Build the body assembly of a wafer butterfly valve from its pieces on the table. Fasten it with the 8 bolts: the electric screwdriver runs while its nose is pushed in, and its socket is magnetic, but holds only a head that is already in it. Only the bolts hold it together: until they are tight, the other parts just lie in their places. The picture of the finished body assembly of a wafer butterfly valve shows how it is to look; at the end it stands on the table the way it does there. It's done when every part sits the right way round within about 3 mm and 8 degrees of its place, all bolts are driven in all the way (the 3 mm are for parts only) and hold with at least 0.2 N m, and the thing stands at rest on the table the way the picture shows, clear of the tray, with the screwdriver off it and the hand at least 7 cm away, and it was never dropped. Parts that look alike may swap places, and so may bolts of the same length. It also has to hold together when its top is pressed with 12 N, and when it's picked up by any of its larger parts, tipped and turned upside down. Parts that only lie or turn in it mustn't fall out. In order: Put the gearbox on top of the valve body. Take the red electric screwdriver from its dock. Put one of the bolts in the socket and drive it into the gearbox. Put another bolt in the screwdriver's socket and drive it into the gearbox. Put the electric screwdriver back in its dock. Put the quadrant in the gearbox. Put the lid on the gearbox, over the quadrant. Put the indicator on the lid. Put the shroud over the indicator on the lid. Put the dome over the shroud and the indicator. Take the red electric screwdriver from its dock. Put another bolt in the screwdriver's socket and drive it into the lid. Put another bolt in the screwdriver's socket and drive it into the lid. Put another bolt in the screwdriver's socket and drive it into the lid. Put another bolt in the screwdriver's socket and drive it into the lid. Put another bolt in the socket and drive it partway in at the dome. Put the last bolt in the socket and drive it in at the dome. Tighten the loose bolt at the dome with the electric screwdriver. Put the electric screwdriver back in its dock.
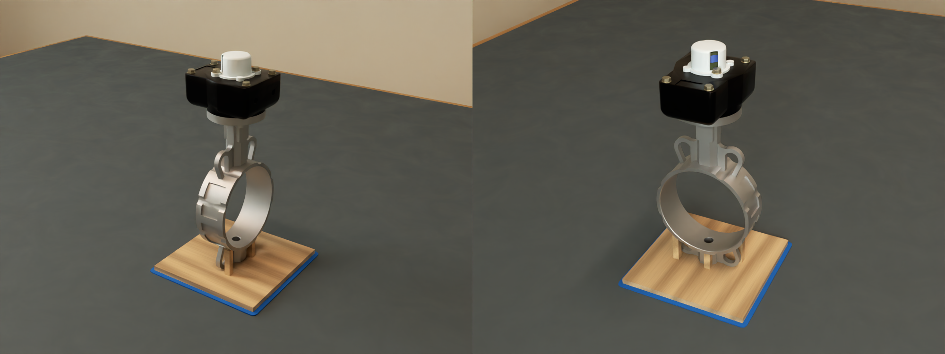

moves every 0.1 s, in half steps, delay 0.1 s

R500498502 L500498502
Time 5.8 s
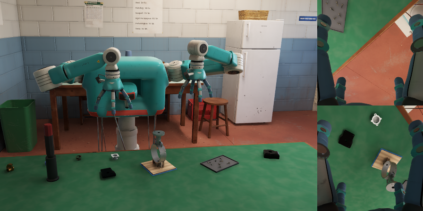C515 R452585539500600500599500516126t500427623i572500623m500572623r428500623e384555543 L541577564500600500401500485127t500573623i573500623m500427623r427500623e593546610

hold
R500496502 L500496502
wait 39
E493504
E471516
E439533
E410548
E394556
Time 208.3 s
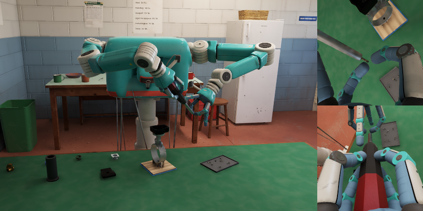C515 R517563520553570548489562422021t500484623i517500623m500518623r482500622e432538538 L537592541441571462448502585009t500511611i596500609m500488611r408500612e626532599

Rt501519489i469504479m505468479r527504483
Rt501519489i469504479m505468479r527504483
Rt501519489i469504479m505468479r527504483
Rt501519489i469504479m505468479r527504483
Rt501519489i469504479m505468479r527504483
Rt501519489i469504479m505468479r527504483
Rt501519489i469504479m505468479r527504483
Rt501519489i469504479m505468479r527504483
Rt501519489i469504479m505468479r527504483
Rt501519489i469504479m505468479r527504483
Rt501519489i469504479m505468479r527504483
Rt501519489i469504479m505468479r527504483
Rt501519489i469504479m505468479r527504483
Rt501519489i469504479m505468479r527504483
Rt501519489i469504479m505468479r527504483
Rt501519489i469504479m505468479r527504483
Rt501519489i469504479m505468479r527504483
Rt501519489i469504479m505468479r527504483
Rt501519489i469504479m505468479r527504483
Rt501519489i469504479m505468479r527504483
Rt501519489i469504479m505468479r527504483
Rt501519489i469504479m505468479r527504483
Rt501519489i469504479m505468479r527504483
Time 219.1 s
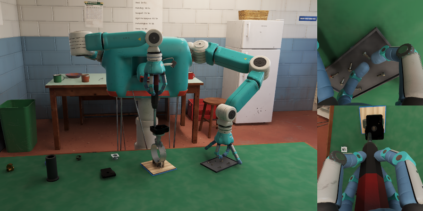C515 R496565531502600502470502404021t500484623i517500623m500518623r483500622e423519537 L574645548500600500575500566009t500511611i596500609m500488611r408500612e618548585

Rt501519489i469504478m505468478r527504483
Rt501519489i469504478m505468478r527504483
Rt501519489i469504478m505468478r527504483
Rt501519489i469504478m505468478r527504483
Rt501519489i469504478m505468478r527504483
Rt501519489i469504478m505468478r527504483
Rt501519489i469504478m505468478r527504483
Rt501519489i469504478m505468478r527504483
Rt501519489i469504478m505468478r527504483
Rt501519489i469504478m505468478r527504483
Rt501519489i469504478m505468478r527504483
Rt501519489i469504478m505468478r527504483
Rt501519489i469504478m505468478r527504483
Rt501519489i469504478m505468478r527504483
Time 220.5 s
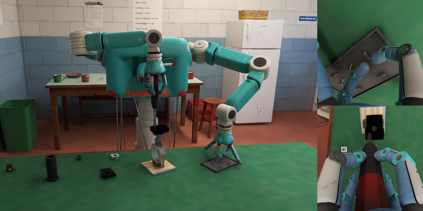C515 R496565531502600502470502404021t500484623i517500623m500518623r483500622e423519537 L574645548500600500575500566009t500511611i596500609m500488611r408500612e618548585

Rt501519489i469504478m505468478r527504483
Rt501519489i469504478m505468478r527504483
Rt501519489i469504478m505468478r527504483
Rt501519489i469504478m505468478r527504483
Rt501519489i469504478m505468478r527504483
Rt501519489i469504478m505468478r527504483
Rt501519489i469504478m505468478r527504483
Rt501519489i469504478m505468478r527504483
Rt501519489i469504478m505468478r527504483
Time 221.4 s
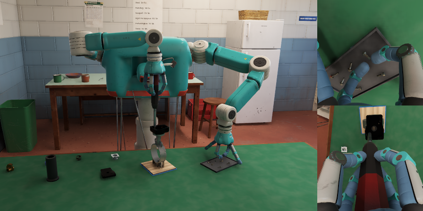C515 R496565531502600502470502404021t500484623i517500623m500518623r483500622e423519537 L574645548500600500575500566009t500511611i596500609m500488611r408500612e618548585

Rt501519489i469504478m505468478r527504483
Rt501519489i469504478m505468478r527504483
Rt501519489i469504478m505468478r527504483
Rt501519489i469504478m505468478r527504483
Rt501519489i469504478m505468478r527504483
Rt501519489i469504478m505468478r527504483
Rt501519489i469504478m505468478r527504483
Rt501519489i469504478m505468478r527504483
Rt501519489i469504478m505468478r527504483
Rt501519489i469504478m505468478r527504483
Rt501519489i469504478m505468478r527504483
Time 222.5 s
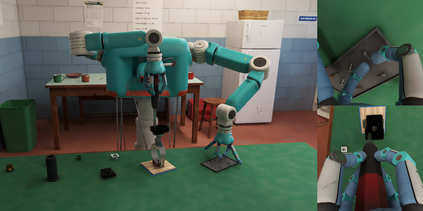C515 R496565531502600502470502404021t500484623i517500623m500518623r483500622e423519537 L574645548500600500575500566009t500511611i596500609m500488611r408500612e618548585

Rt501519489i469504478m505468478r527504483
Rt501519489i469504478m505468478r527504483
Rt501519489i469504478m505468478r527504483
Rt501519489i469504478m505468478r527504483
Rt501519489i469504478m505468478r527504483
R498496502t501519489i469504478m505468478r527504483 L500496502500504500500e497490492
R496496500t501519489i469504478m505468478r527504483 L498500502500516500500e483462462
R494498496t501519489i469504478m505468478r527504483 L494504499500524500500e462434432
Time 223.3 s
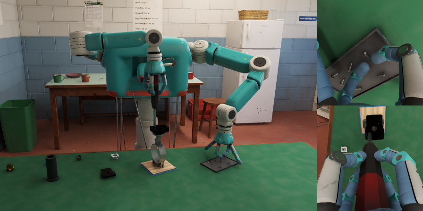C515 R496566531502600501470502404021t500484623i517500623m500518623r483500622e423519537 L574645548500600500576500565009t500511611i596500609m500488611r408500612e617547584

R496500498t501519489i469504478m505468478r527504483 L494506499500524500500e450436431
R500500502t501519489i469504478m505468478r527504483 L500504500500518500500e454452446
R503504506t501519489i469504478m505468478r527504483 L504508504500510500500
R500506504t501519489i469504478m505468478r527504483 L504510504
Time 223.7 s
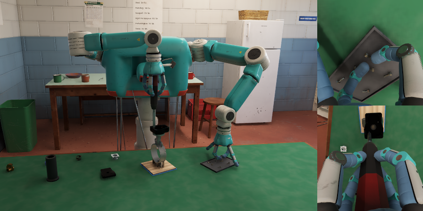C515 R495566530503600501470502404021t500484623i517500623m500518623r483500622e422519537 L573647547500600500585500552009t500511611i596500609m500488611r408500612e608535571

Rt501519489i470504480m505469479r527504483 L500502500
Rt501519489i470504480m505469479r527504483
Rt501519489i470504480m505468479r527504483
Rt501519489i470504479m505468478r527504482
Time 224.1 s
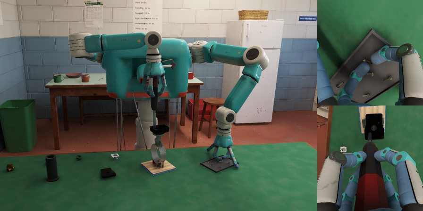C515 R495567531502600501470502404021t500484623i517500623m500518623r483500622e422521537 L573648548500600500586500551008t500511611i596500609m500489611r408500612e607535570

Rt501519489i470504480m505468479r527504483
Rt501519489i470504480m505469479r527504483 Lt500501501
Rt501519489i470504480m505469479r527504483
Rt501519489i470504480m505468479r527504483
Rt501519489i470504480m505468479r527504483
Rt501519489i470504480m505468479r527504483 Lm500499501
Rt501519489i470504480m505468479r527504483
Rt501519489i470504480m505469479r527504483 Lt500502501
Rt501519489i470504480m505468479r527504483
Rt501519489i470504480m505468479r527504483
Rt501519489i470504480m505468479r527504483
Rt501519489i470504480m505468479r527504483 Lm500498501
Rt501519489i470504480m505468479r527504483
Rt501519489i470504480m505468479r527504483
Rt501519489i470504480m505468479r527504483 Lm500498502
Rt501519489i470504480m505468479r527504483
Rt501519489i470504480m505468479r527504483 Lt500501502
Rt501519489i470504480m505468479r527504483
Rt501519489i470504480m505468479r527504483
Rt501519489i470504480m505468479r527504483
Rt501519489i470504480m505469479r527504483
R500496502t501519489i470504480m505469479r527504483
R500492502t501519489i470504480m505468479r527504483
R500490502t501519489i470504479m505468478r527504482
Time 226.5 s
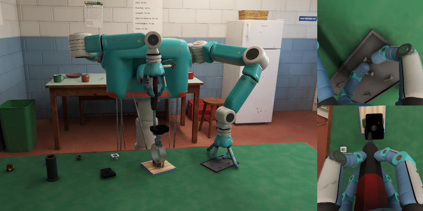C515 R495567531502600501470502404021t500484623i517500623m500518623r483500622e422521537 L573648548500600500586500551009t500511611i596500609m500489611r408500612e607535570

R500488502t501519489i469504479m505468478r527504482
Rt501519489i469504479m505468478r527504482
R500492502t501519489i470504479m505468478r527504482
Rt501519489i470504480m505468479r527504483
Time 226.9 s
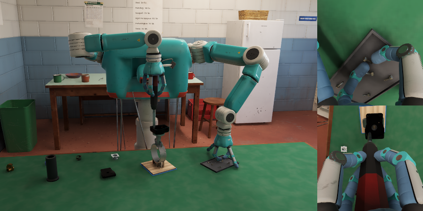C515 R495566531502600502470502404021t500484623i517500623m500518623r483500622e422520537 L573648548500600500586500551009t500511611i596500609m500489611r408500612e608535570

Rt501519489i470504480m505468479r527504483
Rt501519489i469504479m505468478r527504482
Rt501519489i469504479m505468478r527504482
Rt501519489i469504479m505468478r527504482
Rt501519489i470504480m505468479r527504483
Rt501519489i470504480m505468479r527504483 Lt500502501
Rt501519489i470504479m505468478r527504482
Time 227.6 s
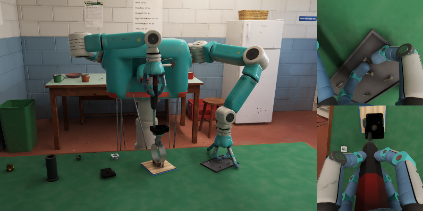C515 R495566531502600501470502404021t500484623i517500623m500518623r483500622e422520537 L573648548500600500586500551009t500511611i596500609m500489611r408500612e608535570

Rt501519489i469504479m505468478r527504482
Rt501519489i469504479m505468478r527504482 Lm500498501
Rt501519489i470504479m505468478r527504482 Lt500501501
Rt501519489i470504479m505468478r527504482
Rt501519489i470504479m505468478r527504482
Rt501519489i469504479m505468478r527504482
Rt501519489i469504479m505468478r527504482
Rt501519489i470504479m505468478r527504482
Rt501519489i470504480m505468479r527504483
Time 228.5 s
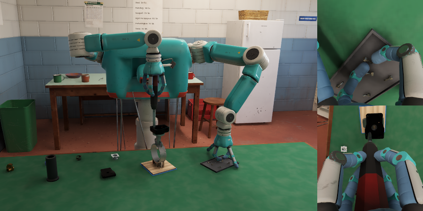C515 R495566531502600501470502404021t500484623i517500623m500518623r483500622e422520537 L573648548500600500586500551010t500511611i596500609m500489611r408500612e607535570

Rt501519489i470504479m505468478r527504482
Rt501519489i469504479m505468478r527504482
Rt501519489i469504479m505468478r527504482
Rt501519489i470504479m505468478r527504482
Rt501519489i470504480m505468479r527504483
Rt501519489i470504479m505468478r527504482
R500498500t501519489i469504479m505468478r527504482
R498500500t501519489i469504479m505468478r527504482
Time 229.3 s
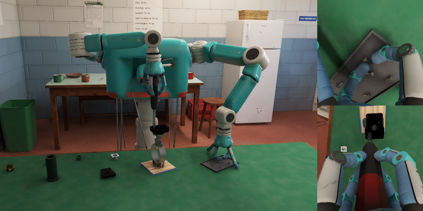C515 R495566531502600501470502404021t500484623i517500623m500518623r483500622e422520537 L573648548500600500586500551010t500511611i596500609m500489611r408500612e607535570

R498502500t501519489i470504479m505468478r527504482
R500502502t501519489i470504480m505468479r527504483
Rt501519489i470504480m505468479r527504483
R500500502t501519489i470504480m505468479r527504483
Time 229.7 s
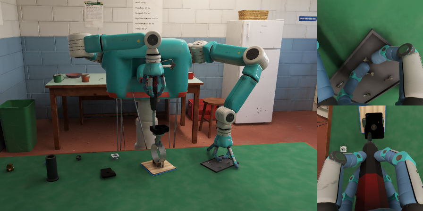C515 R495567530503600501470502404021t500484623i517500623m500518623r483500622e422521537 L573648548500600500586500551010t500511611i596500609m500489611r408500612e607535570

Rt501519489i470504480m505468479r527504483
Rt501519489i470504480m505468479r527504483
R500500502t501519489i470504480m505468479r527504483
Rt501519489i470504480m505468479r527504483
Rt501519489i470504480m505468479r527504483 Lt500500502
Rt501519489i470504480m505468479r527504483
Rt501519489i470504480m505468479r527504483 Lm500499502
Rt501519489i470504480m505468479r527504483 Lt500501501
Rt501519489i470504480m505468479r527504483
Rt501519489i470504480m505468479r527504483
Rt501519489i470504480m505468479r527504483 Lm500499501
Rt501519489i470504480m505468479r527504483
Rt501519489i470504480m505468479r527504483
Rt501519489i470504480m505468479r527504483
Rt501519489i470504480m505468479r527504483
Rt501519489i470504480m505468479r527504483
Rt501519489i470504480m505468479r527504483 Lt500501500
Rt501519489i470504480m505468479r527504483
Rt501519489i470504480m505468479r527504483 Lm500499500
Rt501519489i470504480m505468479r527504483
Rt501519489i470504480m505468479r527504483
Rt501519489i470504480m505468479r527504483
Rt501519489i470504480m505468479r527504483
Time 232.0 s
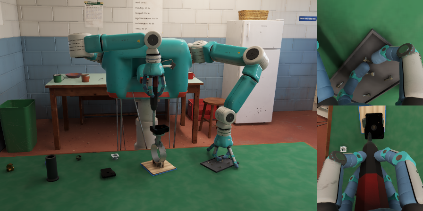C515 R495567530502600501470502404021t500484623i517500623m500518623r483500622e422521537 L573648548500600500586500551010t500511611i596500609m500489611r408500612e607535570

R500498502t501519489i470504480m505468479r527504483
R500492502t501519489i470504480m505468479r527504483 Lt500501501
R500492502t501519489i470504480m505468479r527504483
Rt501520489i469504479m505468478r527504483 Lm500499501
R502496504t501519489i469504479m505468478r527504483
R502500504t501520489i470504480m505468478r527504483
